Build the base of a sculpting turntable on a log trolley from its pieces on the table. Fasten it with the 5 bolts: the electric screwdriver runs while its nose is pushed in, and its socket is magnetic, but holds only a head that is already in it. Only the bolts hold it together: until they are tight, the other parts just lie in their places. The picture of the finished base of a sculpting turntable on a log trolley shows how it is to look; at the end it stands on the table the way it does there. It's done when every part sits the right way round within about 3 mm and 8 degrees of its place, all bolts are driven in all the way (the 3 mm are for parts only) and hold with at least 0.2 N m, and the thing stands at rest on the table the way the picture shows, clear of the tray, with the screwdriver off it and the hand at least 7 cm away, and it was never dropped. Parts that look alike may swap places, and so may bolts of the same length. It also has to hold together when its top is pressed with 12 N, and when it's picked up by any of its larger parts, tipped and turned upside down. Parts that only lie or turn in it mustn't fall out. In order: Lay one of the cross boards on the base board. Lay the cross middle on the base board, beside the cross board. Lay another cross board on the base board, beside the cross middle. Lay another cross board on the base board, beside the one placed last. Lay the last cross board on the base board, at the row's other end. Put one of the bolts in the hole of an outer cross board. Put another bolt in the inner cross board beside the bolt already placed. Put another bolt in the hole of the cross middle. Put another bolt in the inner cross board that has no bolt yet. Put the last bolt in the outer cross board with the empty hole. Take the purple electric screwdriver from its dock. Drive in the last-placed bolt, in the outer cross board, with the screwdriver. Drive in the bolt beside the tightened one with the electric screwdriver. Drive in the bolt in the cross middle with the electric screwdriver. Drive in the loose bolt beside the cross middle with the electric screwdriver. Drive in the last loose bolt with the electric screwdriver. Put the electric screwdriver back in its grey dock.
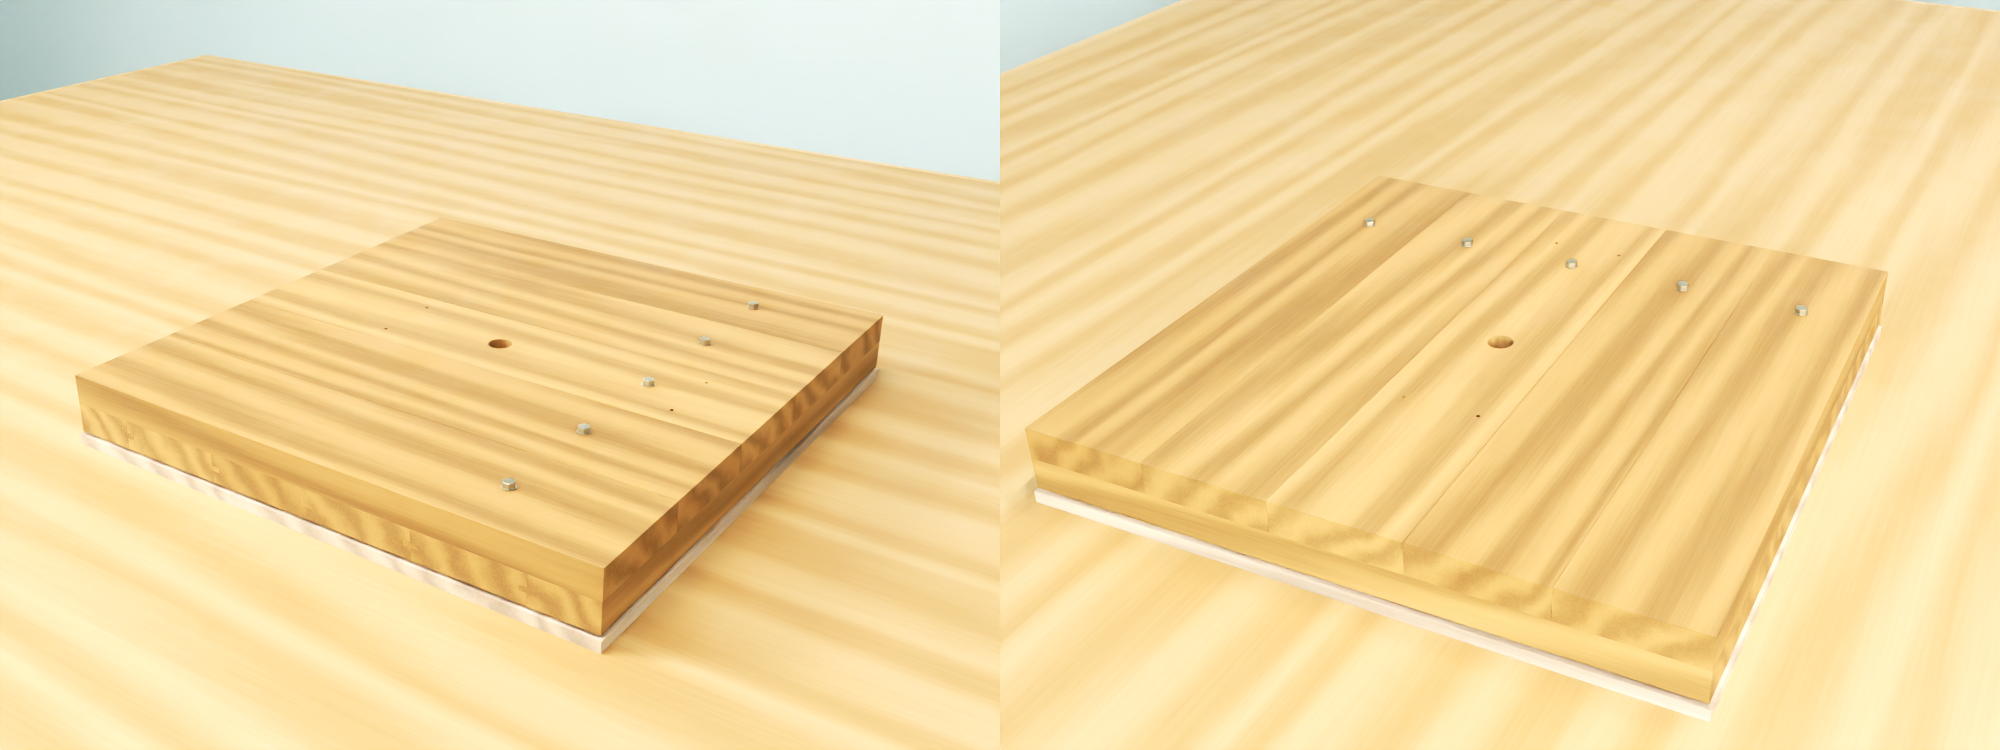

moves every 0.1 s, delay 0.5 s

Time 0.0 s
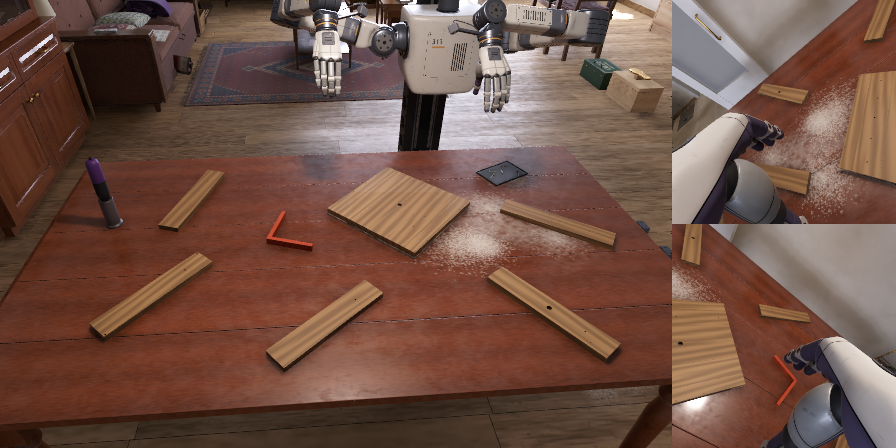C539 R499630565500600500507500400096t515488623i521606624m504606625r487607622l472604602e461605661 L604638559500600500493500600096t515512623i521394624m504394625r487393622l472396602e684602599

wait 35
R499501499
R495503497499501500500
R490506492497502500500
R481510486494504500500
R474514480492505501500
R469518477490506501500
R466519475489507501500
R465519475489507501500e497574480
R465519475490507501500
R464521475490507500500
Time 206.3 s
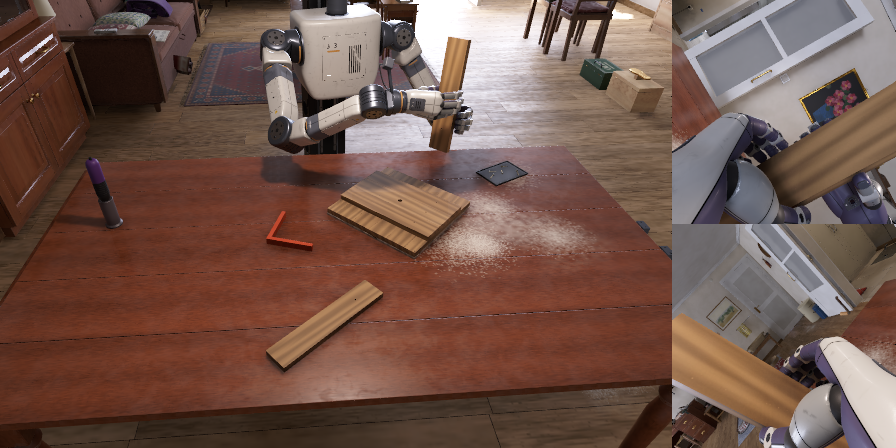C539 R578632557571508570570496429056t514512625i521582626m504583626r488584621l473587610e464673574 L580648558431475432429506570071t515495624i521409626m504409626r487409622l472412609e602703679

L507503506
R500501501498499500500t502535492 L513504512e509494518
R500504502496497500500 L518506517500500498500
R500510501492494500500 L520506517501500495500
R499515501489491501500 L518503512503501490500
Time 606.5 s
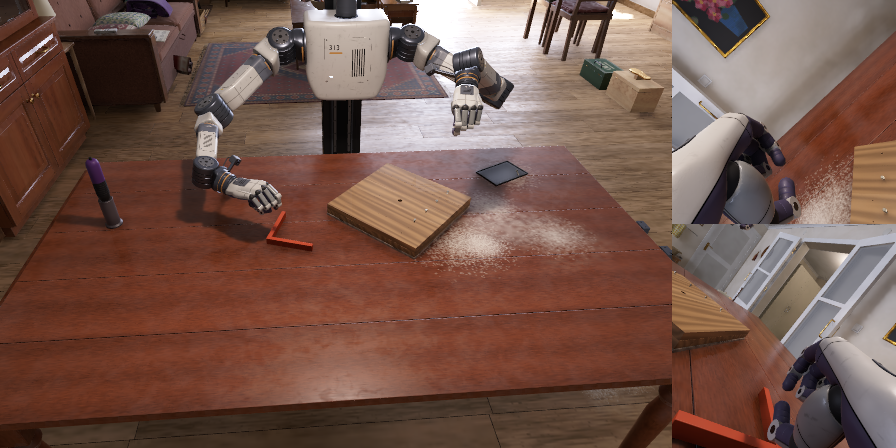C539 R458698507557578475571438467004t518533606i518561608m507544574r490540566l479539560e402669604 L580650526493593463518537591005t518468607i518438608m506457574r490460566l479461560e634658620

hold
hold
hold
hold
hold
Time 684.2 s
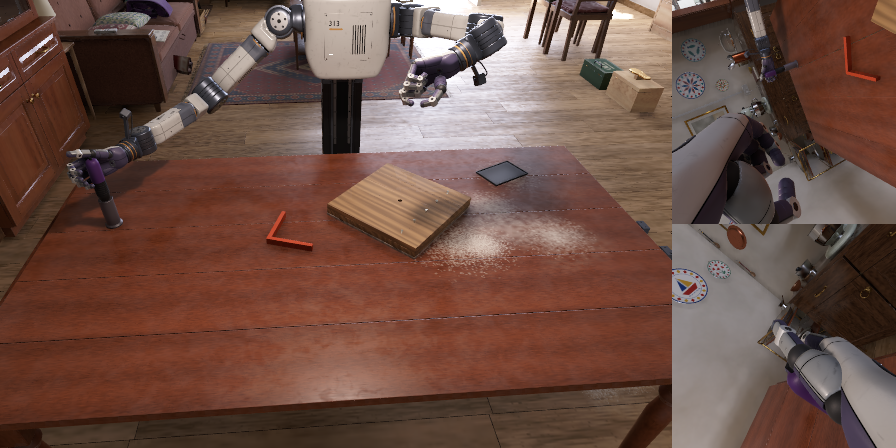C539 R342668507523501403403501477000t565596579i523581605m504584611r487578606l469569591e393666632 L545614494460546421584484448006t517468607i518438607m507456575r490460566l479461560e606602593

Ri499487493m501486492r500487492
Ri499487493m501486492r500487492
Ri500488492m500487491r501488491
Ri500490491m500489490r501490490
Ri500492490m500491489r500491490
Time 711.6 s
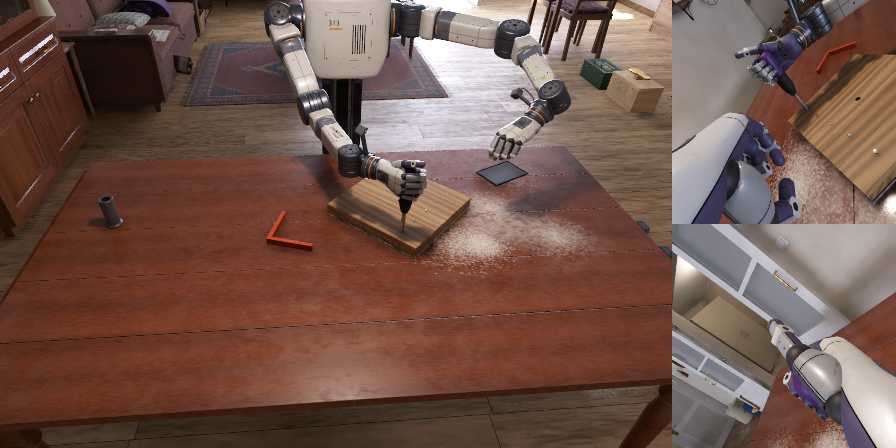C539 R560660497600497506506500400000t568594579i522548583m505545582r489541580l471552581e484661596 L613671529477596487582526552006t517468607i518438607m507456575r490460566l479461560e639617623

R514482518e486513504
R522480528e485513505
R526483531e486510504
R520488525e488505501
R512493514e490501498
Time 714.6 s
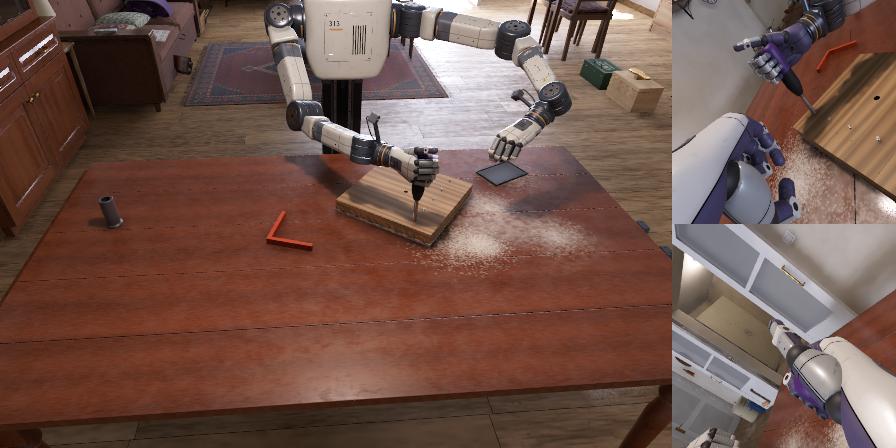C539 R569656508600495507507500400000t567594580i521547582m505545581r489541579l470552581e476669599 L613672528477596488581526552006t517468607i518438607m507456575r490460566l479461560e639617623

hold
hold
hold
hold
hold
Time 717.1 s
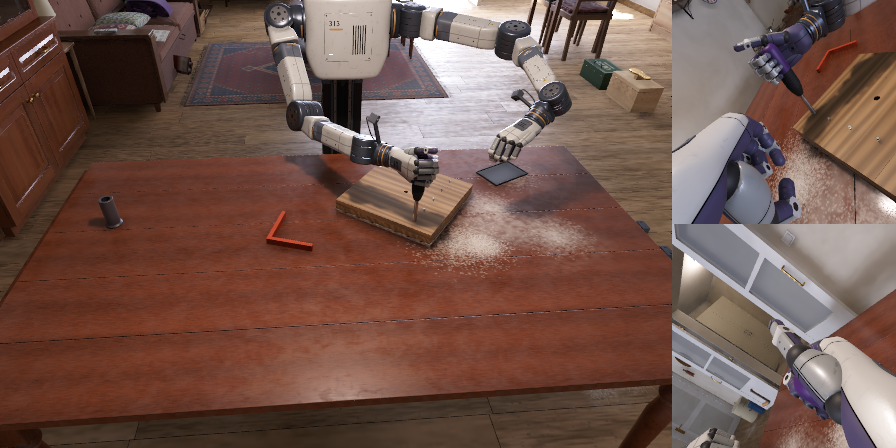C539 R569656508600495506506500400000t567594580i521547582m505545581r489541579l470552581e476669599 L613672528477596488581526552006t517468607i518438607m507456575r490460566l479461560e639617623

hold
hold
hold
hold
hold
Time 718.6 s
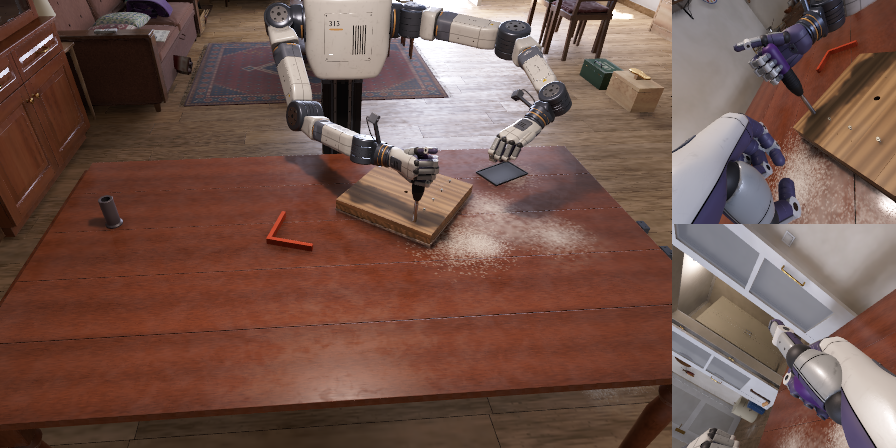C539 R569656508600495506506500400000t567594580i521547582m505545581r489541579l470552581e476669599 L613672528477596488581526552006t517468607i518438607m507456575r490460566l479461560e639617623

hold
hold
hold
hold
hold
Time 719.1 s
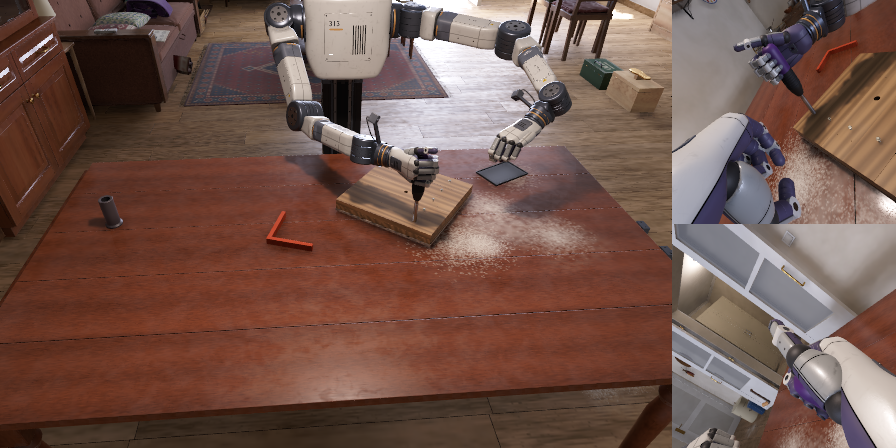C539 R569656508600495506506500400000t567594580i521547582m505545581r489541579l470552581e476669599 L613672528477596488581526552006t517468607i518438607m507456575r490460566l479461560e639617623

hold
hold
hold
hold
hold
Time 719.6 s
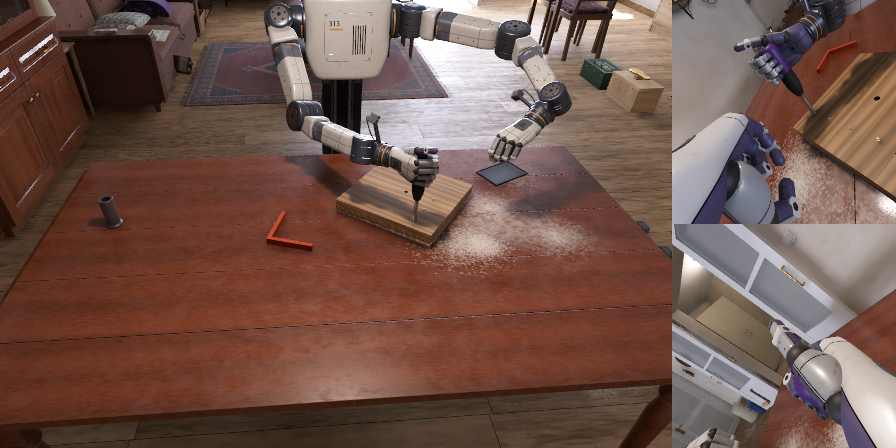C539 R569656508600495506506500400000t567594580i521547582m505545581r489541579l470552581e476669599 L613672528477596488581526552006t517468607i518438607m507456575r490460566l479461560e639617623

hold
hold
hold
hold
hold
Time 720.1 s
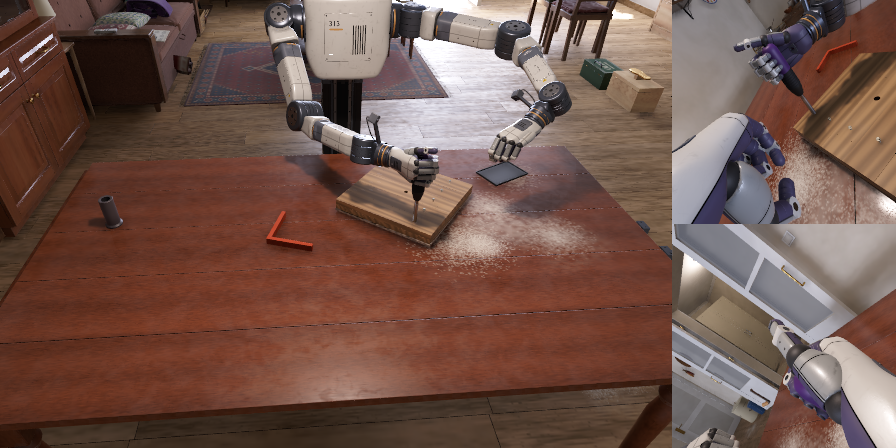C539 R569656508600495506506500400000t567594580i521547582m505545581r489541579l470552581e476669599 L613672528477596488581526552006t517468607i518438607m507456575r490460566l479461560e639617623

hold
hold
hold
hold
hold
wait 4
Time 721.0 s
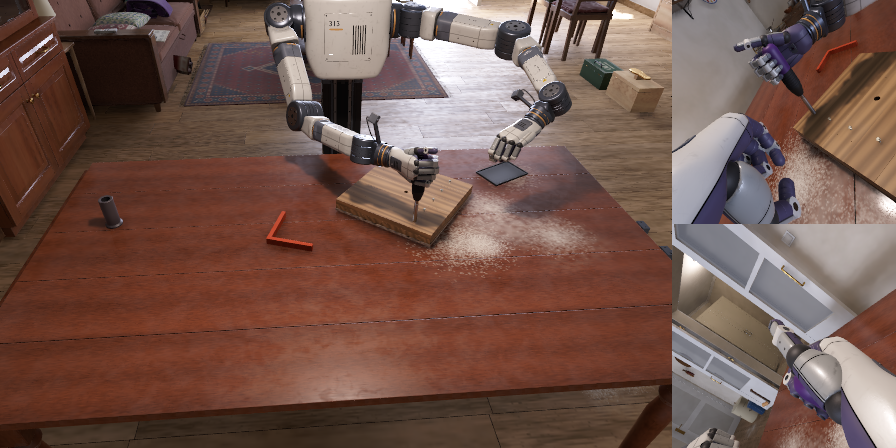C539 R569656508600495506506500400000t567594580i522547582m505545581r489541579l470552581e476669599 L613672528477596488581526552006t517468607i518438607m507456575r490460566l479461560e639617623

hold
hold
hold
R500500500e497499498
R500500500e496498497
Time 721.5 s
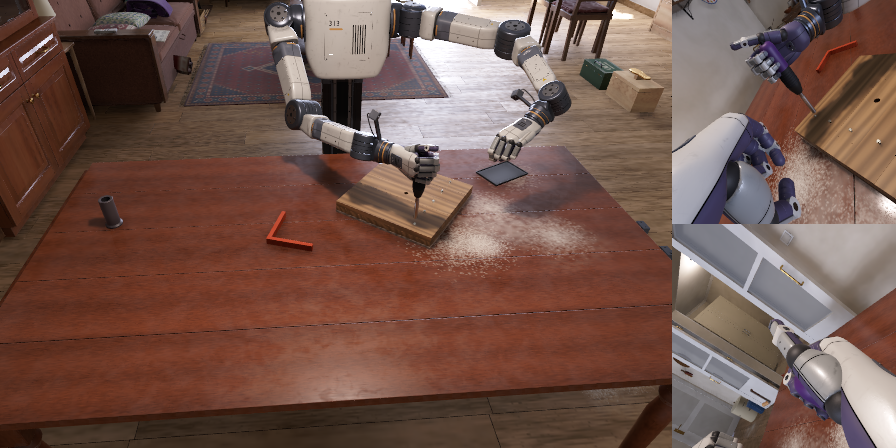C539 R570654508600495506506501400000t567594580i522547582m505545581r489541579l471552581e475668598 L613672529477596488582526552006t517468607i518438607m507456575r490460566l479461560e639617623

R500501500e496498496
R500503500e496498497
R500503499e496498497
R500503499e497497497
R500503499e498497497
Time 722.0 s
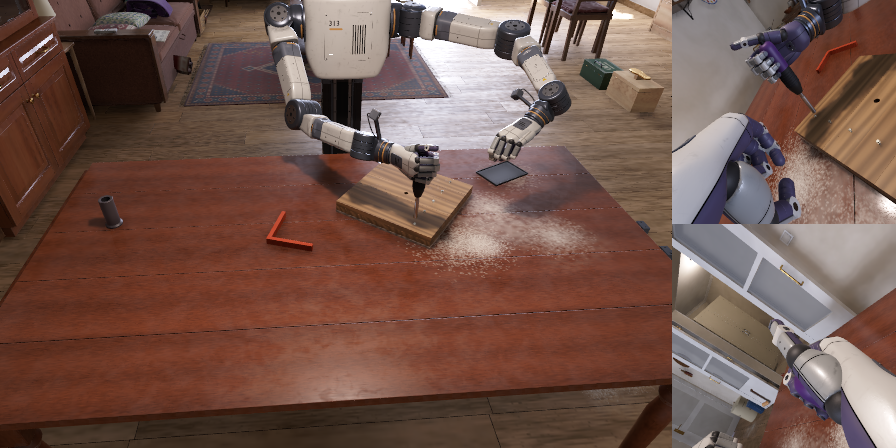C539 R570654509600496506506502400000t567594580i522547582m505545581r489541579l471552581e474668598 L613672529477596488582526552006t517468607i518438607m507456575r490460566l479461560e639617623

R500503499e498497497
R500502499e498497497
R500502499e498497497
R500502499e497498497
R500502500e497498497
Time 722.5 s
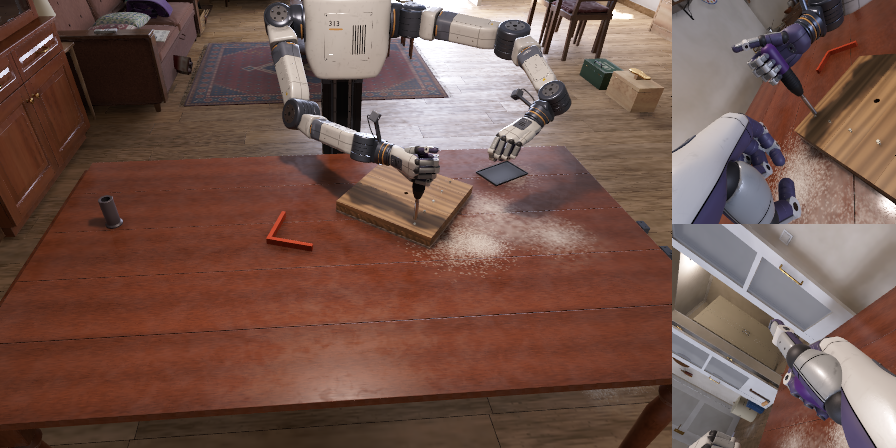C539 R570656508600496506506501400000t567594580i522547582m505545581r489541579l471552581e473667597 L613672529477596488582526552006t517468607i518438607m507456575r490460566l479461560e639617623

R500503500e497498497
R500503500
Re498498497
R500503499e497498497
hold
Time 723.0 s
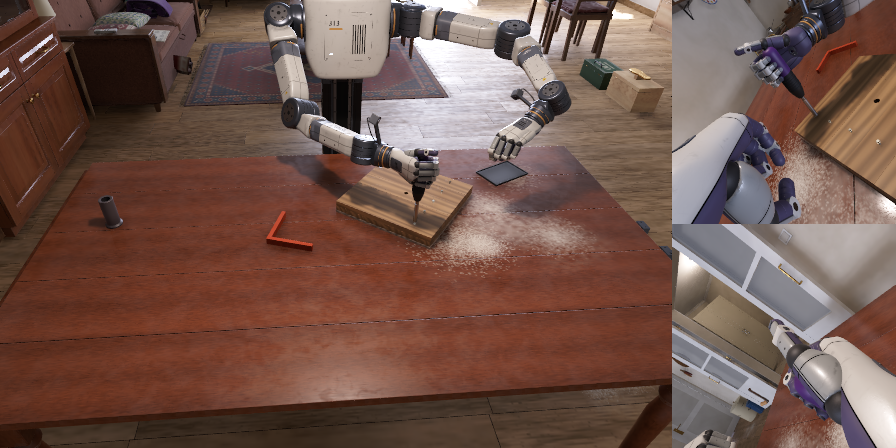C539 R570657508600495506506502400000t567594580i522547582m505545581r489541579l471552581e472667596 L613671529477596488581526552006t517468607i518438607m507456575r490460566l479461560e639617623

hold
R499502499
hold
hold
hold
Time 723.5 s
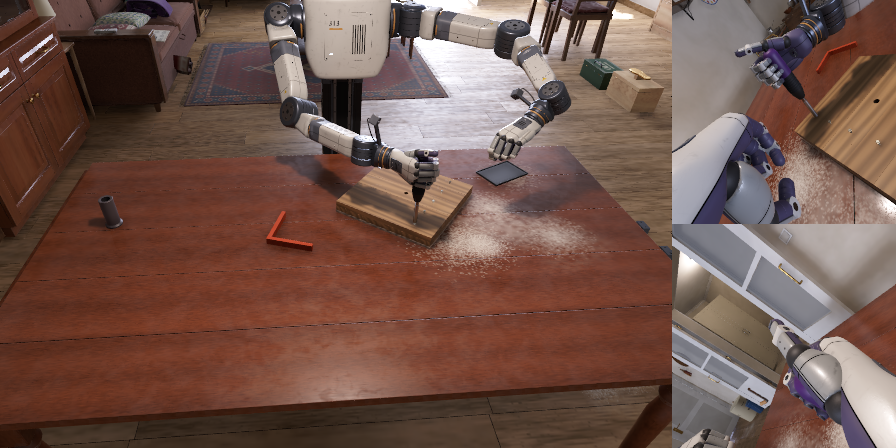C539 R570658508600496506506501400000t567594580i522547582m505545581r489541579l471552581e471666595 L613671529477596488582526552006t517468607i518438607m507456575r490460566l479461560e639617623

hold
hold
hold
hold
hold
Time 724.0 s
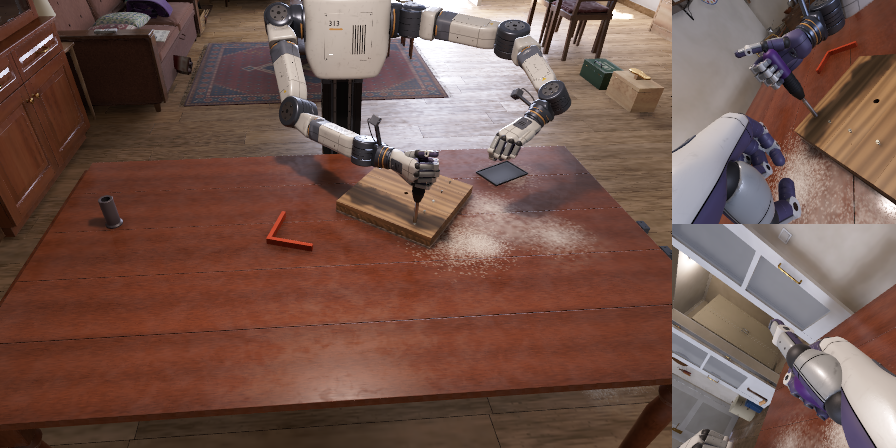C539 R570658508600496506506501400000t567594579i522547582m505545581r489541579l471552581e471665595 L613671529477596488582526552006t517468607i518438607m507456575r490460566l479461560e639617623

hold
hold
hold
hold
hold
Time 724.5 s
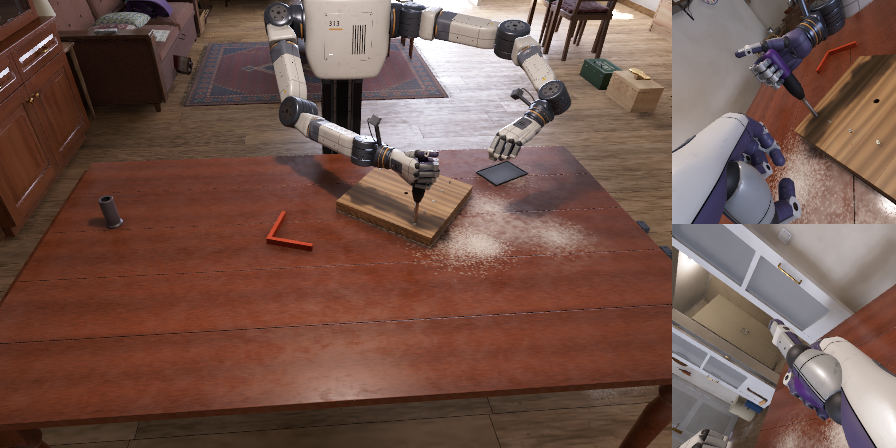C539 R570658508600496506506501400000t567594579i522547582m505545581r489541579l471552581e471665595 L613671529477596488582526552006t517468607i518438607m507456575r490460566l479461560e639617623

hold
hold
hold
hold
hold
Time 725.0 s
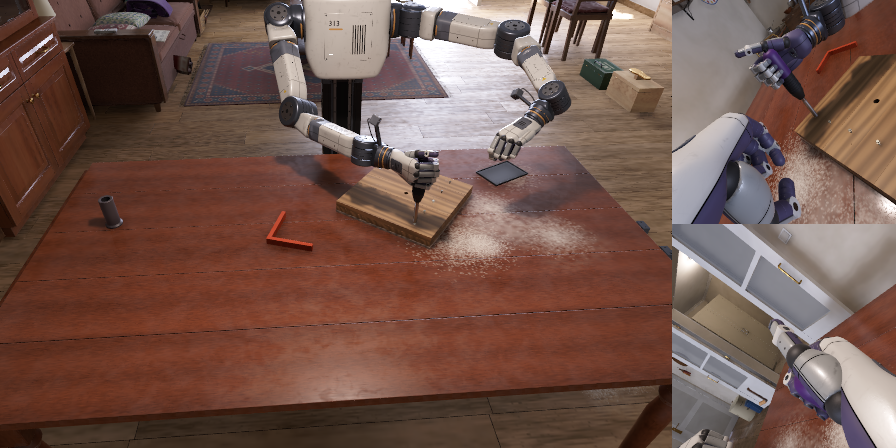C539 R570658508600496506506501400000t567594579i522547582m505545581r489541579l471552581e471665595 L613671529477596488582526552006t517468607i518438607m507456575r490460566l479461560e639617623

hold
hold
hold
hold
hold
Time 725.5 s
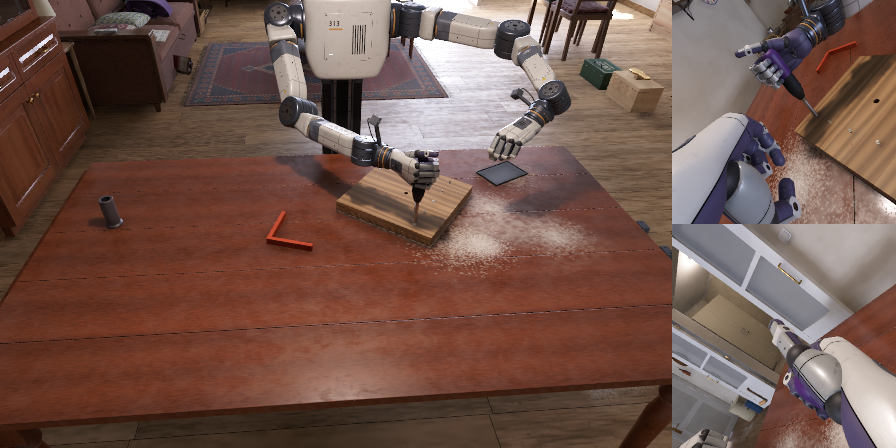C539 R570658508600496506506501400000t567594579i522547582m505545581r489541579l471552581e471665595 L613671529477596488582526552006t517468607i518438607m507456575r490460566l479461560e639617623

hold
hold
hold
hold
hold
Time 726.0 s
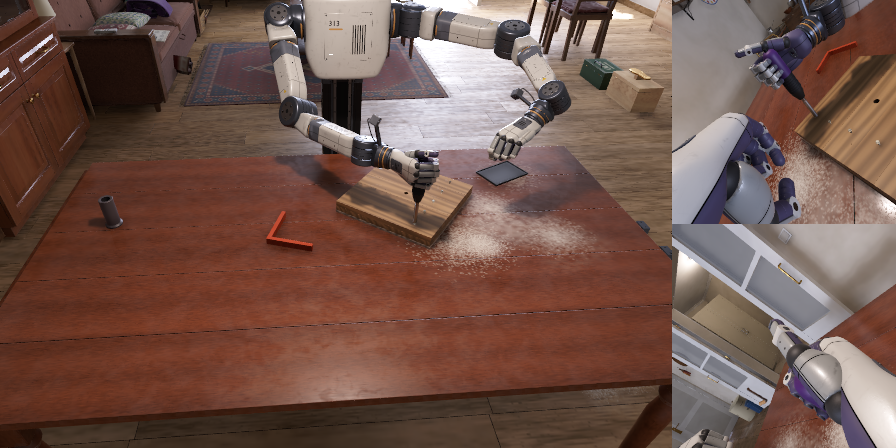C539 R570658508600496506506501400000t567594579i522547582m505545581r489541579l471552581e471665595 L613671529477596488582526552006t517468607i518438607m507456575r490460566l479461560e639617623

hold
hold
hold
hold
hold
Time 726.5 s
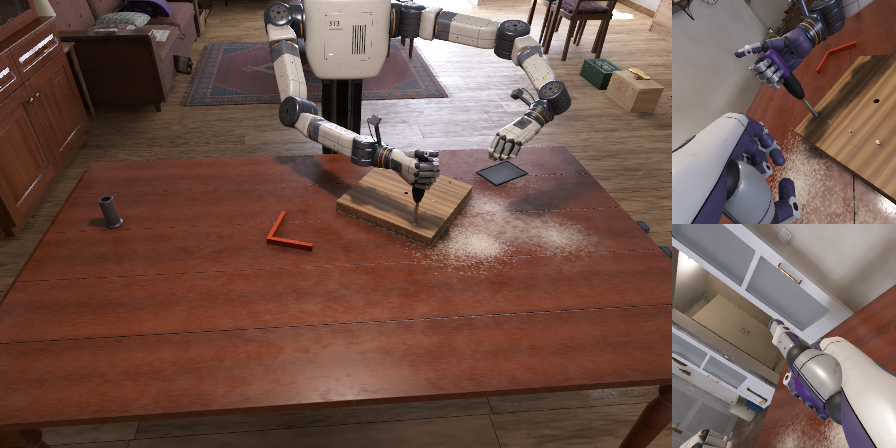C539 R570658508600496506506501400000t567594579i522547582m505545581r489541579l471552581e471665595 L613671529477596488582526552006t517468607i518438607m507456575r490460566l479461560e639617623

hold
hold
hold
hold
hold
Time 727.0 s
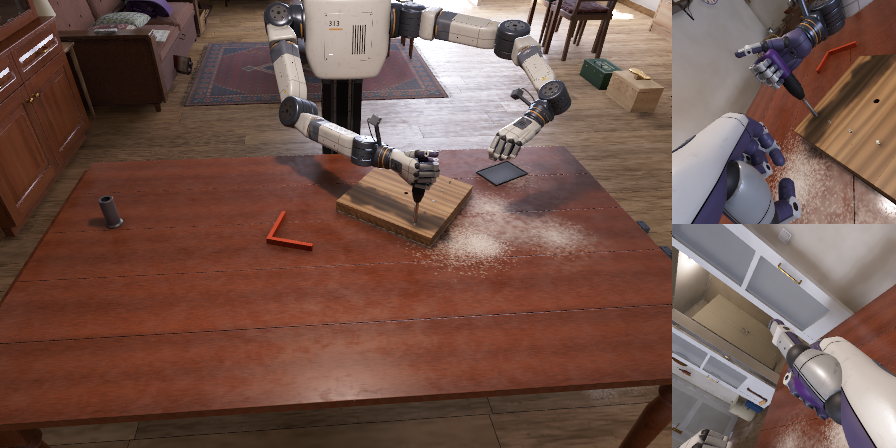C539 R570658508600496506506501400000t567594579i522547582m505545581r489541579l471552581e471665595 L613671529477596488582526552006t517468607i518438607m507456575r490460566l479461560e639617623

hold
hold
hold
hold
hold
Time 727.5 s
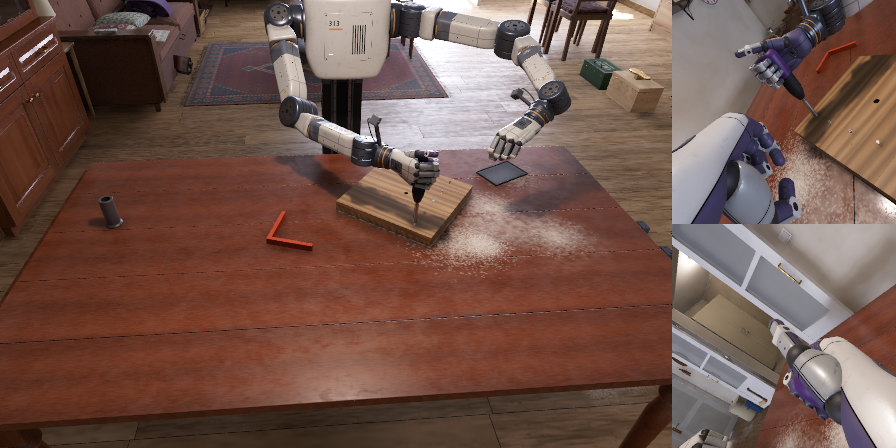C539 R570658508600496506506501400000t567594579i522547582m505545581r489541579l471552581e471665595 L613671529477596488582526552006t517468607i518438607m507456575r490460566l479461560e639617623

hold
hold
hold
hold
hold
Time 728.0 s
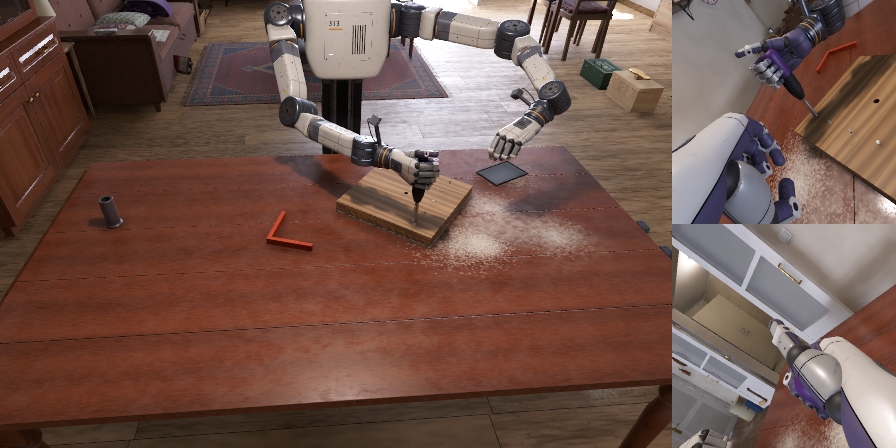C539 R570658508600496506506501400000t567594579i522547582m505545581r489541579l471552581e471665595 L613671529477596488582526552006t517468607i518438607m507456575r490460566l479461560e639617623

hold
hold
hold
hold
R499500500e498499499
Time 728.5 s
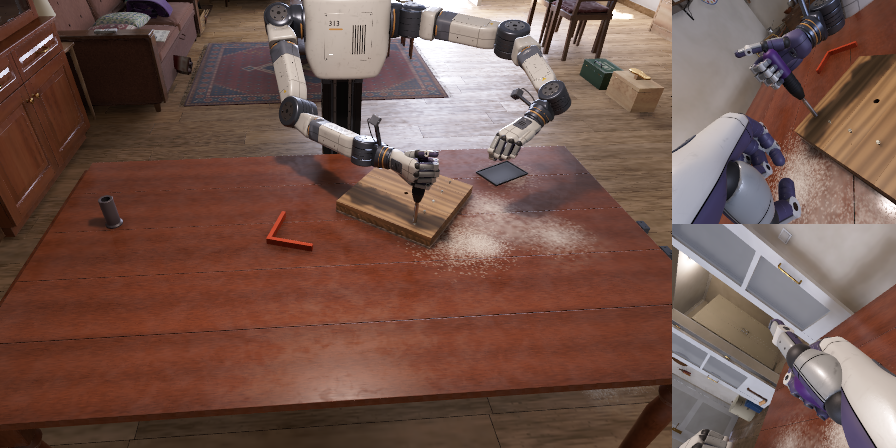C539 R570658508600496506506501400000t567594579i522547582m505545581r489541579l471552581e471665595 L613671529477596488582526552006t517468607i518438607m507456575r490460566l479461560e639617623

R500498500e496498497
R500496500e495496496
R500494500e495496495
R500492500e493494494
R500493501e493494494
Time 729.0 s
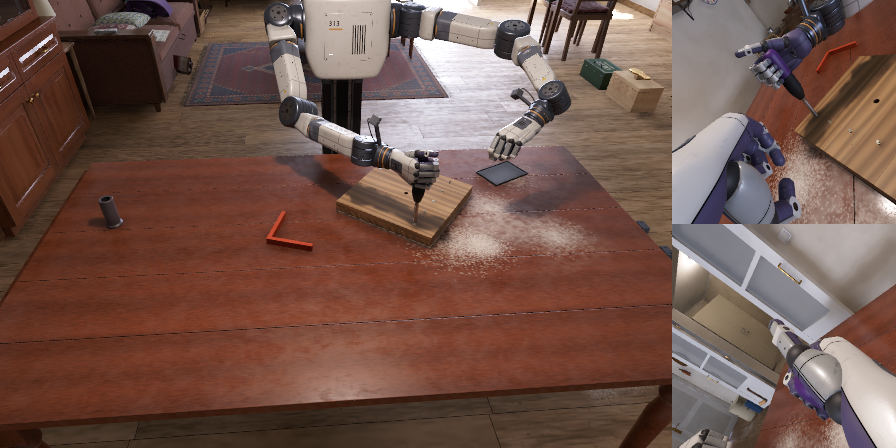C539 R570658508600496506506501400000t567594579i522547582m505545581r489541579l471552581e471665594 L613671529477596488582526552006t517468607i518438607m507456575r490460566l479461560e639617623

R500492501e493493494
R500493500e493492494
R500493500e493492493
R500494500e493492493
R499494500e494493494
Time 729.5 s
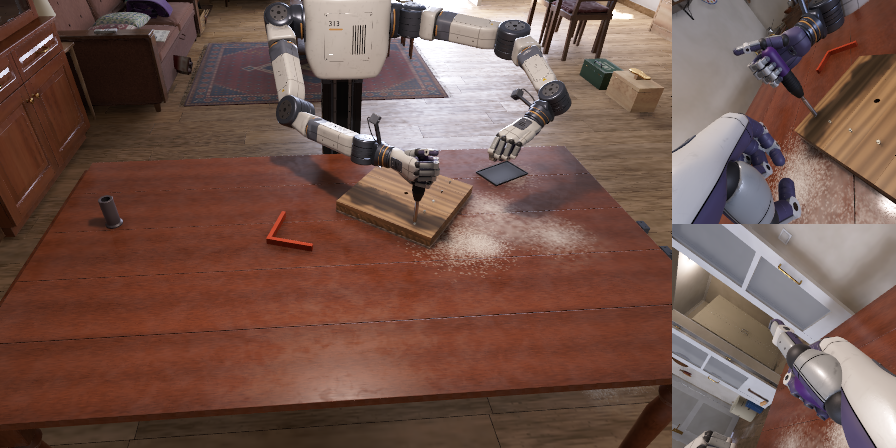C539 R570657508600496506506502400000t567595579i522547582m505545581r489541579l471552581e469664593 L613671529477596488581526552006t517468607i518438607m507456575r490460566l479461560e639617623

R500496500e496494495
R500498500
hold
hold
hold
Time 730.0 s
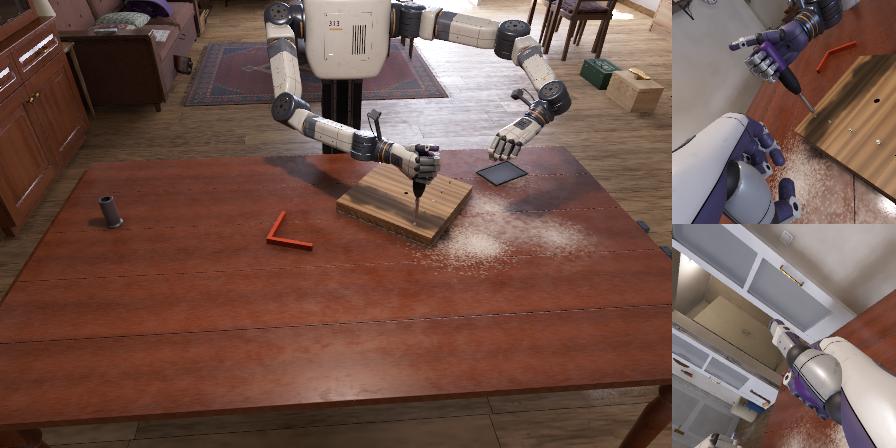C539 R570653508600496506506502400000t567595579i522547582m505545581r489541579l471552581e466661590 L613671529477596488582526552006t517468607i518438607m507456575r490460566l479461560e639617623

hold
hold
hold
hold
hold
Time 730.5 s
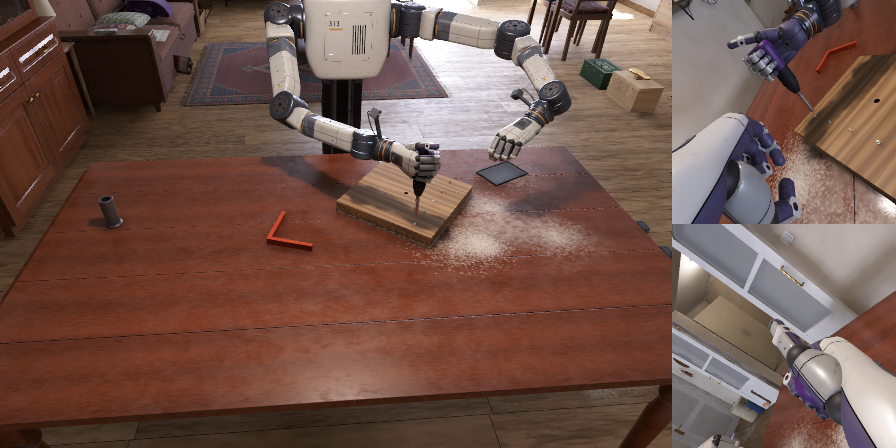C539 R570653508600496506506502400000t567595579i522547582m505545581r489541579l471552581e465660590 L613671529477596488582526552006t517468607i518438607m507456575r490460566l479461560e639617623

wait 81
R502498502
R505498506
R511496513500500501500
R517496520500500502500
R519496523
R518500522500500502500
R513503517e498487493
R509504510l500499499
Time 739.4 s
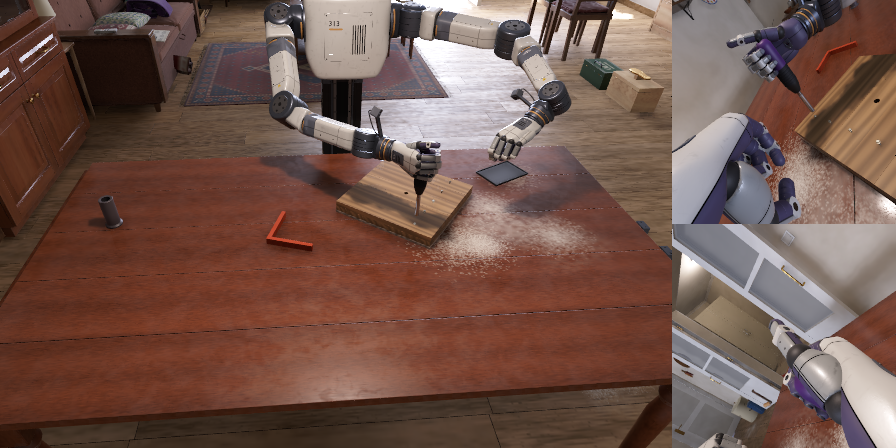C539 R571652509600496506506502400000t567595579i522547582m505545581r489541579l471552581e464660589 L613671529477596488582526552006t517468607i518438607m507456575r490460566l479461560e639617623

R504504504501499501500
R502500501
hold
hold
hold
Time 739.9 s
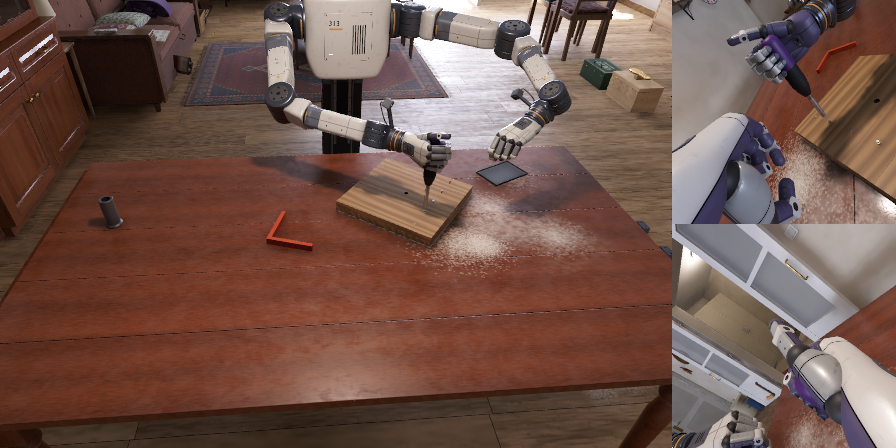C539 R579652519600497506506502400000t567595579i522547582m505545581r489541579l471552581e461652584 L613671529477596488582526552006t517468607i518438607m507456575r490460566l479461560e639617623

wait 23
R500501501
R500504501499500501500
R500507501
R500510500499500501500
R500511500
R500511500
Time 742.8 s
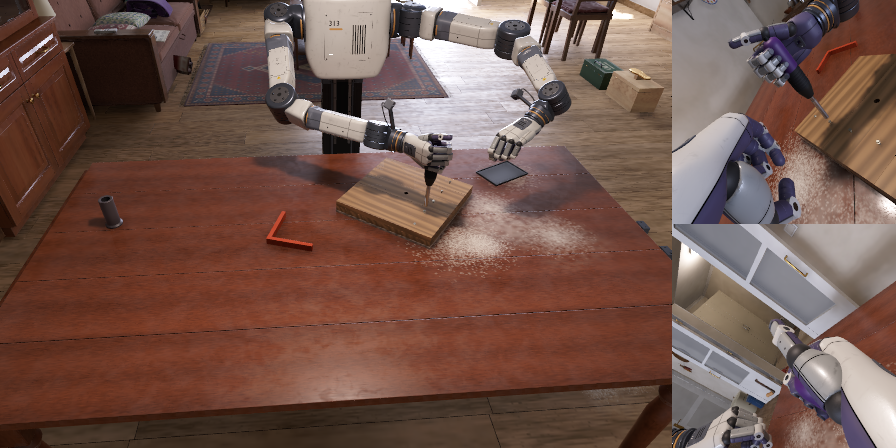C539 R580653519600497507507503400000t567595579i522547582m505545581r489541579l470551581e462653585 L613671529477596488582526552006t517468607i518438607m507456575r490460566l479461560e639617623

R500508500
R500509500r500500496
hold
hold
hold
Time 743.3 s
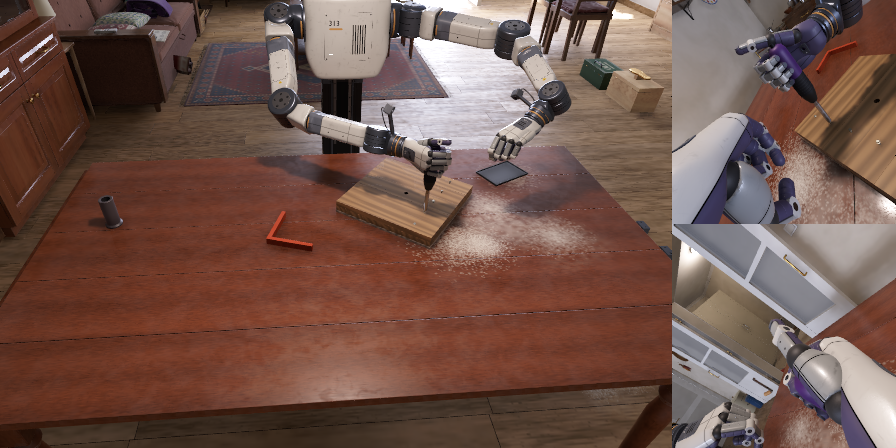C539 R580657520600498507507502400000t567595579i522547582m505545581r489541579l470551581e463657588 L613671529477596488582526552006t517468607i518438607m507456575r490460566l479461560e639617623

hold
R499504500
hold
R499505500
hold
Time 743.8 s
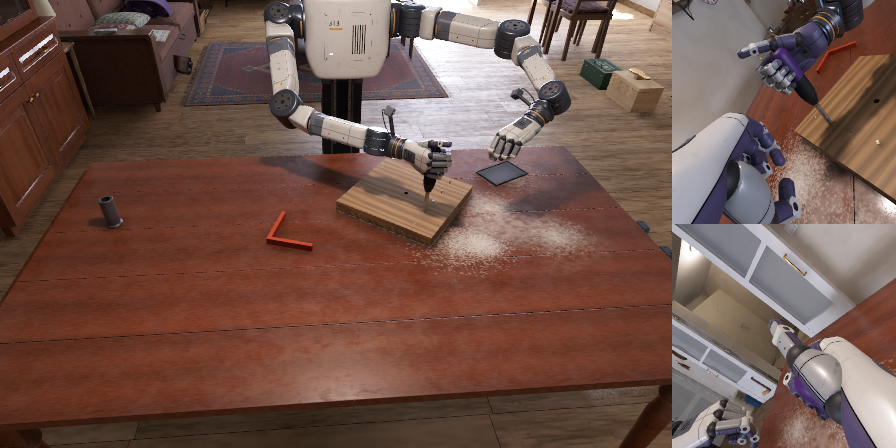C539 R580658520600499507507501400000t567594579i522547582m505545581r489541579l470551581e464659589 L613671529477596488582526552006t517468607i518438607m507456575r490460566l479461560e639617623

R499505500
hold
hold
R499506500
hold
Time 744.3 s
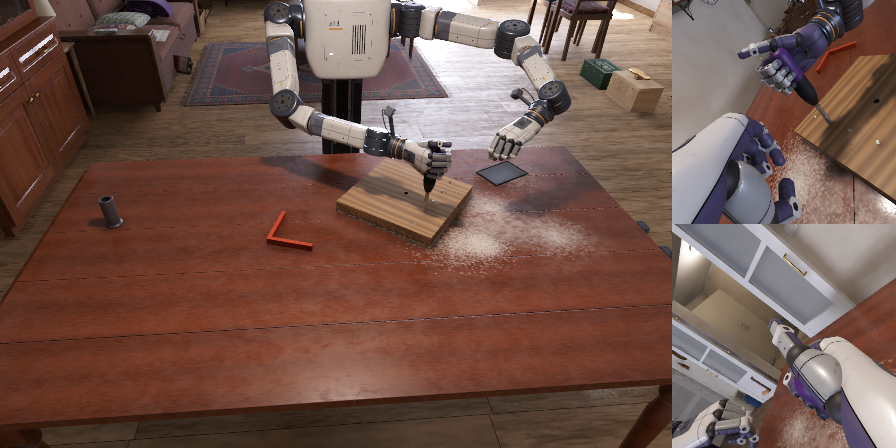C539 R580658520600499507507501400000t567594579i522547582m505545581r489541579l470551581e465659589 L613671529477596488582526552006t517468607i518438607m507456575r490460566l479461560e639617623

hold
hold
hold
hold
R499506500
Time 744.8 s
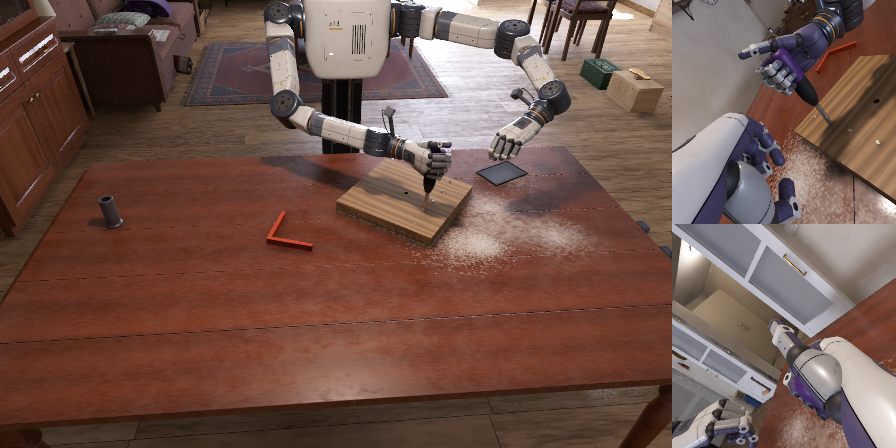C539 R580659520600499507507501400000t567594579i522547582m505545581r489541579l470551581e465660589 L613671529477596488582526552006t517468607i518438607m507456575r490460566l479461560e639617623

hold
hold
hold
hold
hold
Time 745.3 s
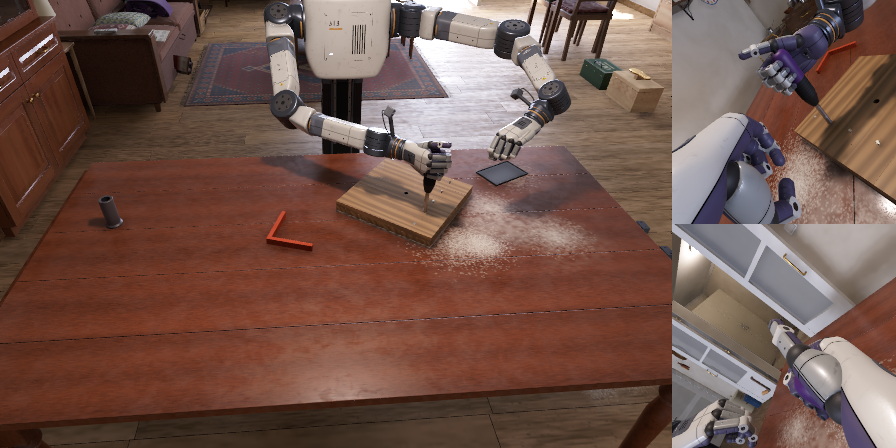C539 R580659520600499507507501400000t567594579i522547582m505545581r489541579l470551581e465660589 L613671529477596488582526552006t517468607i518438607m507456575r490460566l479461560e639617623

hold
R499506500
hold
hold
hold
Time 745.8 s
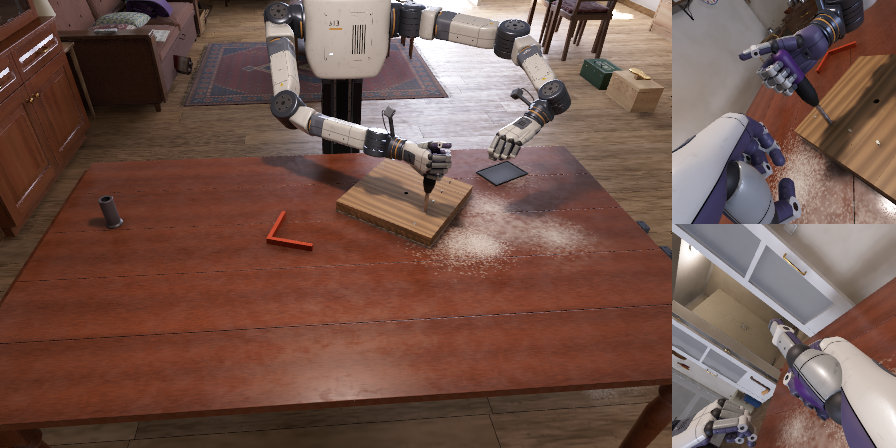C539 R580659520600499507507501400000t567594579i522547582m505545581r489541579l470551581e465660590 L613671529477596488582526552006t517468607i518438607m507456575r490460566l479461560e639617623

hold
hold
hold
hold
R499506500
